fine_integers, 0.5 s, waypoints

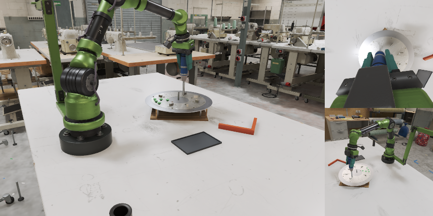R 518 133 195, 25 7 -97, 31 -95 1, 37. Camera -172 -743 401, 51 79 -35, 84 -54 1
51821,13307,19478,-30436,-4788,-4010,3687

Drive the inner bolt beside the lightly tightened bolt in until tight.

51744,13266,18945,-30417,-4766,-3914,48
